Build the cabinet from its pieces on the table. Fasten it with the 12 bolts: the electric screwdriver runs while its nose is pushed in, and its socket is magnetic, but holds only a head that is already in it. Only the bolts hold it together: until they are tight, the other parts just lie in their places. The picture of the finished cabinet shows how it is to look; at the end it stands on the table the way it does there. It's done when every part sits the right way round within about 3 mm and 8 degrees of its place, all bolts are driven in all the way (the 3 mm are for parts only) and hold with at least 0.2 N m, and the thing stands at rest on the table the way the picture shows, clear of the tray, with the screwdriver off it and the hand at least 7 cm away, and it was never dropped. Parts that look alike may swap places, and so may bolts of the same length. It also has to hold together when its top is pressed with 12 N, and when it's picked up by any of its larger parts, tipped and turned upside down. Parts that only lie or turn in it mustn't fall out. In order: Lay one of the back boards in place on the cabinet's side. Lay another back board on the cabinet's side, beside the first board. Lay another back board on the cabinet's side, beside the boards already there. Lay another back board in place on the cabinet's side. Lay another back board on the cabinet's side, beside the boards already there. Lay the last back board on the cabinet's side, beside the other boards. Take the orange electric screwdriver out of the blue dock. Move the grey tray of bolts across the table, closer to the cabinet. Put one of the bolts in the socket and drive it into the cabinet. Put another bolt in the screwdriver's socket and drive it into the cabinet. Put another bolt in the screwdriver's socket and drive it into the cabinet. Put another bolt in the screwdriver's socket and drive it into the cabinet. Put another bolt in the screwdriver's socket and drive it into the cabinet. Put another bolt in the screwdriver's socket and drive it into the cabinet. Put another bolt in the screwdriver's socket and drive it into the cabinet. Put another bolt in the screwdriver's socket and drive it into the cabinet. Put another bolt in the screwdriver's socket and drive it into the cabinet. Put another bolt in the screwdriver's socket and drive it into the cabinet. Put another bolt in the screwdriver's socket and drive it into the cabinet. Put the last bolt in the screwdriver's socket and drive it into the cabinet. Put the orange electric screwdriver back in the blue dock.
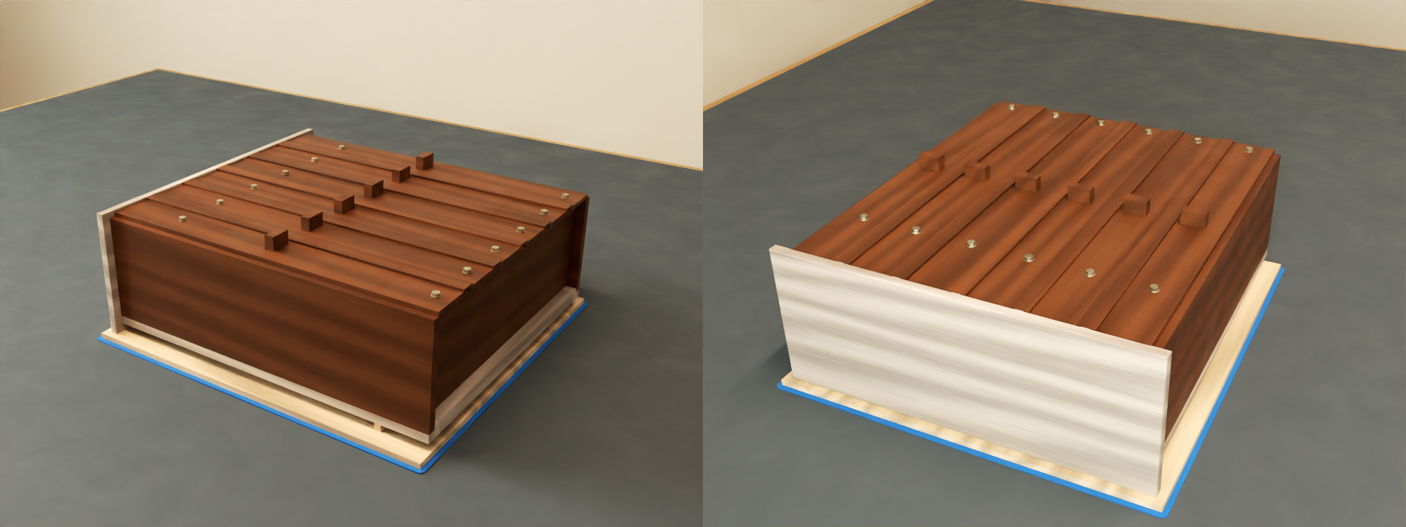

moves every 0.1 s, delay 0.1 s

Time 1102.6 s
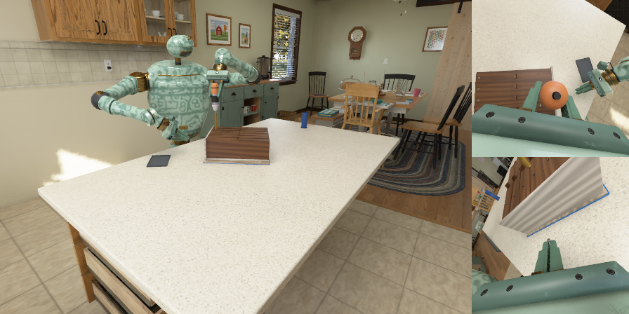C521 R438601587579554528507538408002e327556592 L468546578480585452409501541035e525527654

R518490509479484472500 L451499520500516501500
R514489506481487476500 L455501519500515500500
R508491503486492483500 L462505515500513500500
R504493502492495489500 L471507511500511500500
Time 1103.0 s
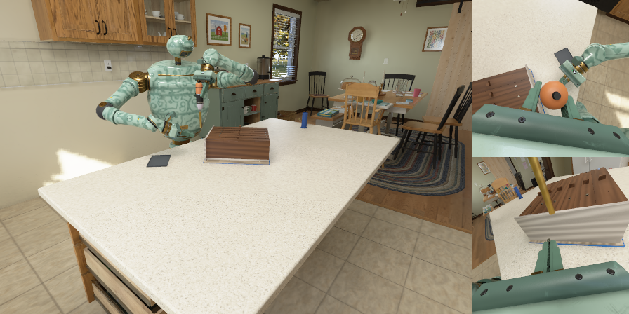C521 R444596589588534533533505406002e329568596 L449547586470585457420501559035e520527649

R502497501496498495500 L483508507500508501500
L493506504500505501500
R500500501500500500500 L498502502
R499499501
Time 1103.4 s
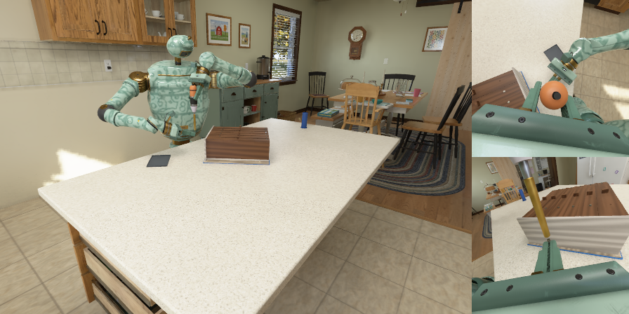C521 R445596589589531533535500406002e329570597 L444550588466585460425500566035e519530648

hold
L500499501
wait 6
R500498501500500500504
R501496501
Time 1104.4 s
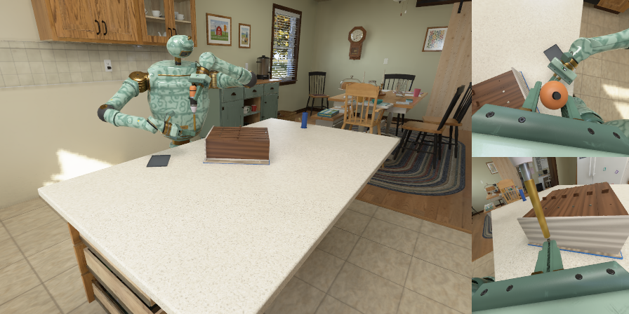C521 R445596589589531533535500406002e329570597 L444550588466585460425500566035e519530648

R501495502
R500496502
hold
R499499500
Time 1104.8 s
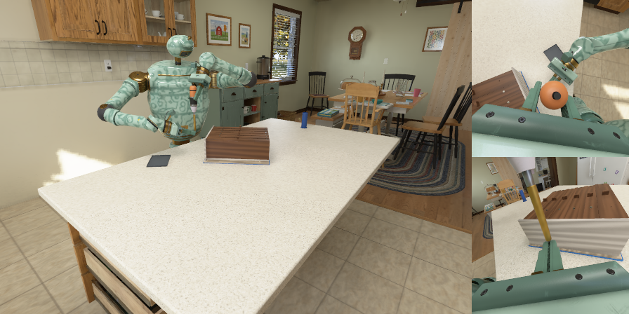C521 R445594589589531533535500406002e329569597 L444550588466585460425500566035e519530648

R499499500
R498499500
R498499500
R498498501
